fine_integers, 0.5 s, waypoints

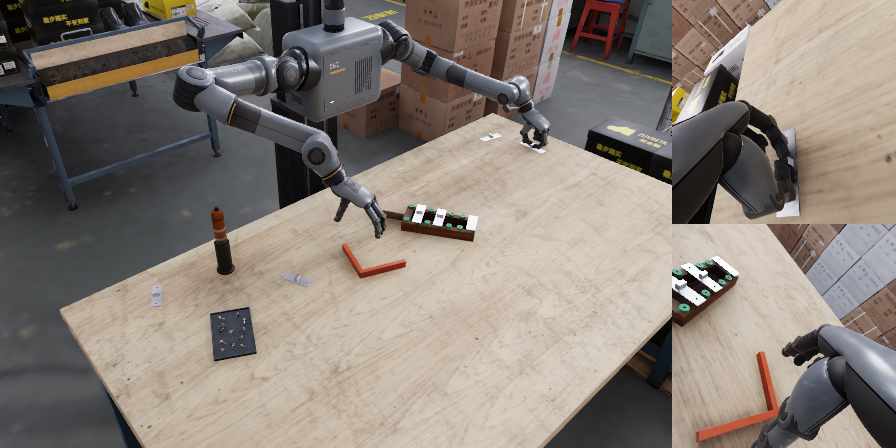R 496 -288 134, 0 0 -100, 87 50 0, 96, tips 17 -13 122, 29 106 123, 6 107 125, -18 107 121. L 423 621 3, 0 1 -100, -96 -27 0, 0, tips 17 -36 107, 25 -56 109, 6 -44 69, -13 -40 61. Base. Camera 1363 -1083 991, -62 51 -59, 64 77 -1
49551,-28823,13376,15719,27169,-40,9600,1689,-1266,12196,2906,10600,12348,560,10694,12458,-1798,10686,12106,42309,62102,297,-24989,19005,95,0,1692,-3600,10698,2471,-5555,10879,560,-4400,6912,-1323,-4032,6130,0,0,0

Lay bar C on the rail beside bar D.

49569,-28830,13370,15719,27170,-41,9600,1683,-1259,12197,2905,10594,12351,560,10686,12460,-1797,10676,12109,42309,62102,1297,-24994,19010,102,0,1820,-3974,10615,2471,-5158,10686,560,-4399,6612,-1324,-4132,5866,2,1,2
